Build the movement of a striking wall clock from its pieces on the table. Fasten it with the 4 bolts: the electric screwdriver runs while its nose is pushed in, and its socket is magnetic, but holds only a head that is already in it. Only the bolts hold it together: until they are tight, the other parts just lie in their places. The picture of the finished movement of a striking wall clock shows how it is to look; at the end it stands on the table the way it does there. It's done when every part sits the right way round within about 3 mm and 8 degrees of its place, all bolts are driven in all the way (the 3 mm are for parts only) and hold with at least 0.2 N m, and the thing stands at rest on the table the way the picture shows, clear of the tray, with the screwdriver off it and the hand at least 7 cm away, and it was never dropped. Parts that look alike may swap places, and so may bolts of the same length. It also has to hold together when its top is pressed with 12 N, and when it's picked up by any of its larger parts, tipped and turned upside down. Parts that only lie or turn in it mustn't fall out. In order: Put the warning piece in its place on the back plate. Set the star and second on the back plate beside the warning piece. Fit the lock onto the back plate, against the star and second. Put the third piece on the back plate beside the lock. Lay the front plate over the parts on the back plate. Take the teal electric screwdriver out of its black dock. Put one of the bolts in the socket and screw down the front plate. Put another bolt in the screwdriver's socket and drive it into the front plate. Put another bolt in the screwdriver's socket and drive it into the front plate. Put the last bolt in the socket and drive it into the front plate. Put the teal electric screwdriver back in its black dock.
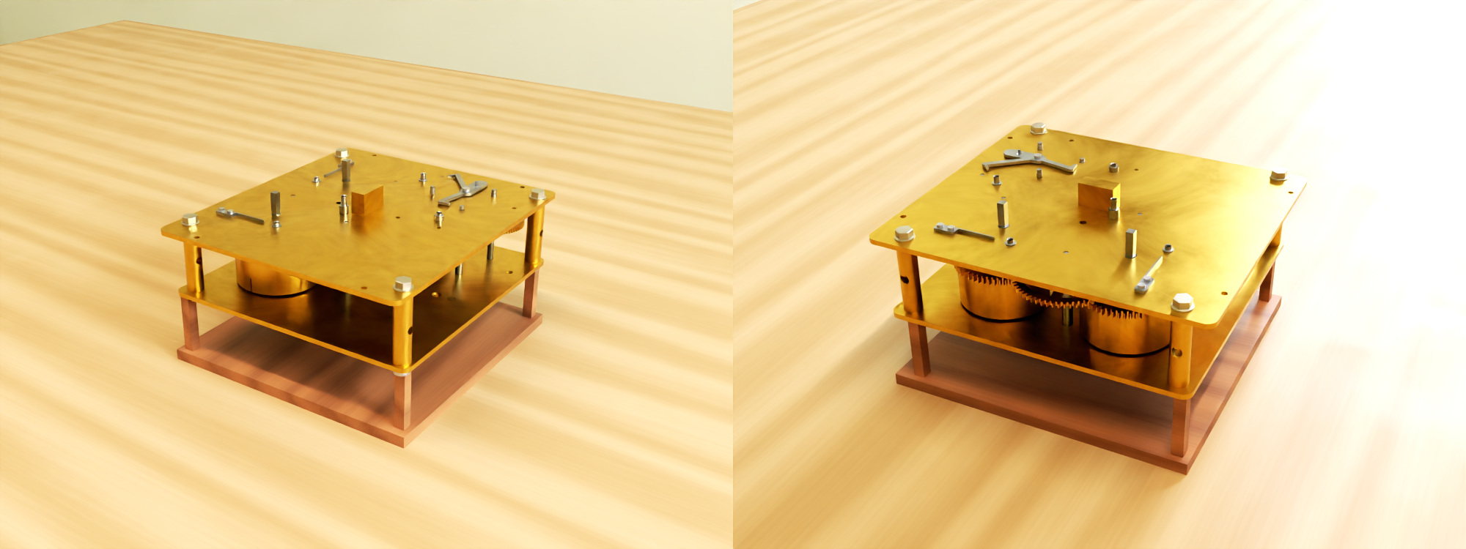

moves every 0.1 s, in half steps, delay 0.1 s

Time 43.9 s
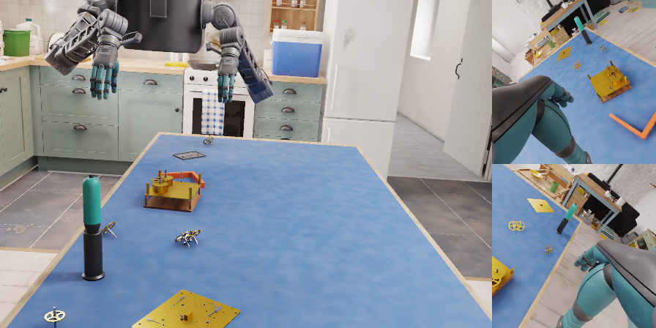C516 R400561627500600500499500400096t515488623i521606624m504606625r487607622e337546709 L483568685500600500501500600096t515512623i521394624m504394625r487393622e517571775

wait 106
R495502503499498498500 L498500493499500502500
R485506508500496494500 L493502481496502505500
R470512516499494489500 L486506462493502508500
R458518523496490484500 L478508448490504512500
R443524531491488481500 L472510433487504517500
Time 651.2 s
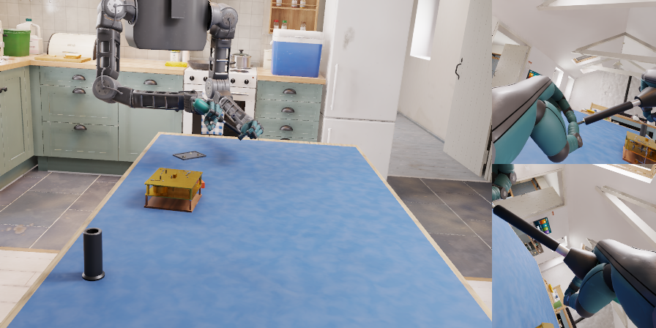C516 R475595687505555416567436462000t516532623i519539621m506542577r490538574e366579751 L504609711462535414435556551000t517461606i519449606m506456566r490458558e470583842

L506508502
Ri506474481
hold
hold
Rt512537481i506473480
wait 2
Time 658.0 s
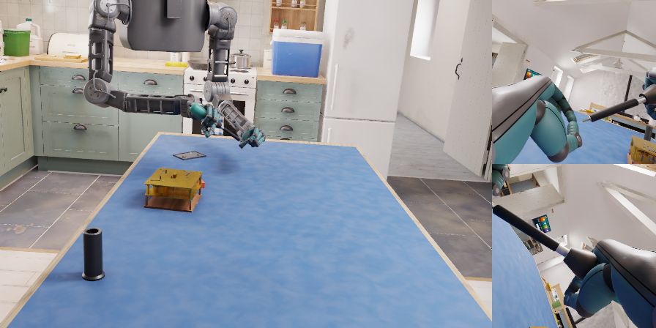C516 R475595661506555416567436462000t516532623i519539621m506542577r490538574e365578726 L505610686462535414435556551000t517461606i519449606m506456566r490458558e471583816

B510495500
B510495500
B510494500
B510494500
B510495500
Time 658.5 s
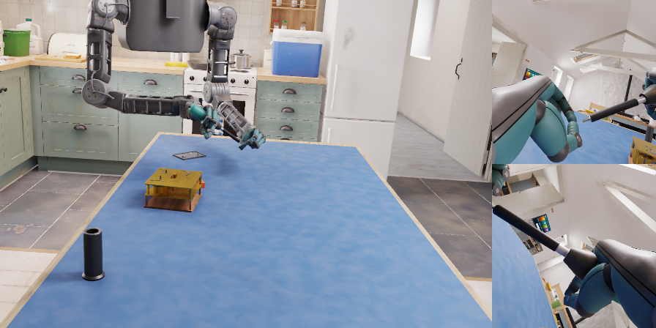C516 R475595656506555416567436462000t516532623i519539621m506542577r490538574e365578720 L505610680462535414435556551000t517461606i519449606m506456566r490458558e470583810

B510495500
B510495500
B510495500
B510495500
B510494500
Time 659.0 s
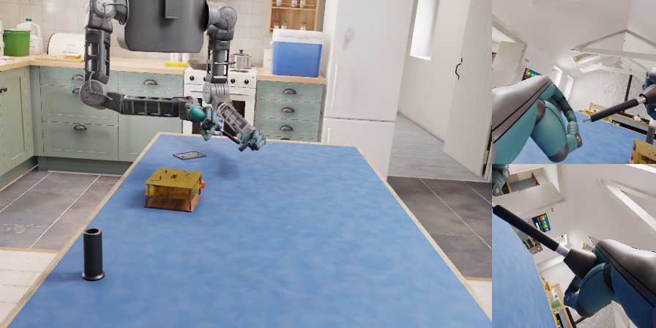C516 R475595649506555416567436462000t516532623i519539621m506542577r490538574e365578713 L505610674462535414435556551000t517461606i519449606m506456566r490458558e471583803

B509494500
B509495500
B509496500
B509496500
B509495500
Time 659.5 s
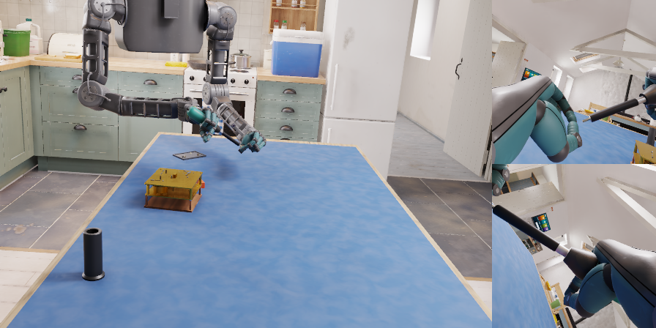C516 R475595644506555416567436462000t516532623i519539621m506542577r490538574e365578708 L505610669462535414435556551000t517461606i519449606m506456566r490458558e470583799

B508495500
B508496500
B507496500
B507496500
B507497500
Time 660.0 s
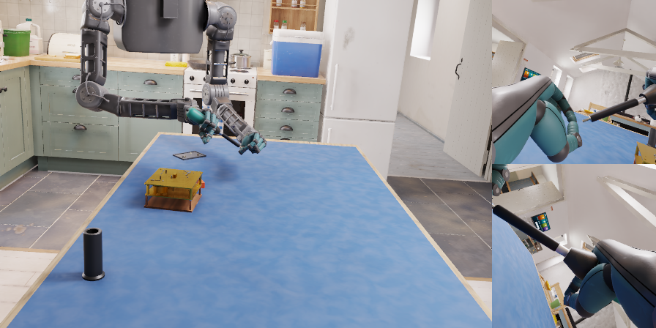C516 R475595639506555416567436462000t516532623i519539621m506542577r490538574e365578703 L505610664462535414435556551000t517461606i519449606m506456566r490458558e470583794

B507497500
B506496500
B505497500
B504498500
B504498500
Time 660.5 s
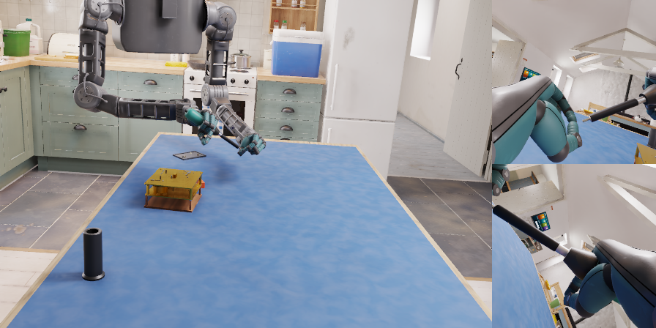C516 R475595635506555416567436462000t515532623i519539621m506542577r490538574e365578699 L505610660462535414435556551000t517461606i519449606m506456566r490458558e470583790

B504498500
B503498500
B503498500
hold
B502499500
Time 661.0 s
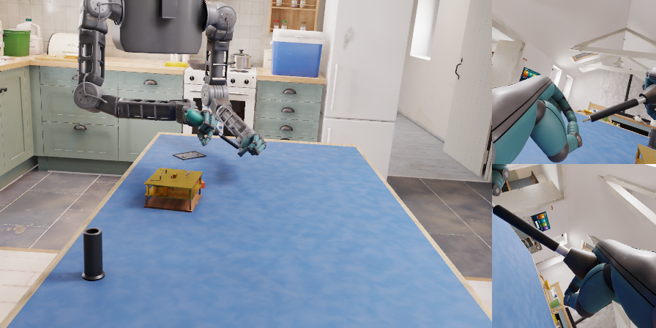C516 R475595634506555416567436462000t515532623i519539621m506542577r490538574e365578698 L505611658462535414435556551000t517461606i519449606m506456566r490458558e470583788

hold
B501499500
B506497500
B513493500
B515492500
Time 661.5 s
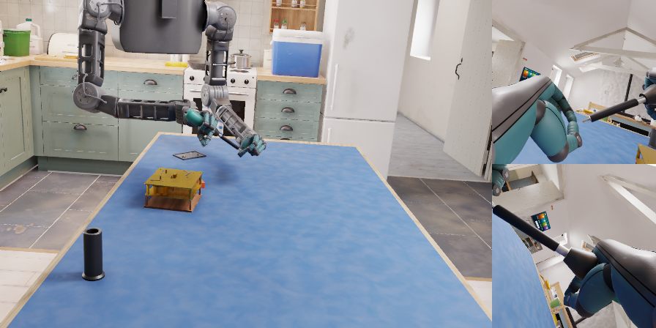C516 R475595632506555417567436462000t515532623i519539621m506542577r490538574e365578696 L505611657462535414435556551000t517461606i519449606m506456566r490458558e470583787

hold
Rt514538481
L502502509500500500500
hold
Ri506475481
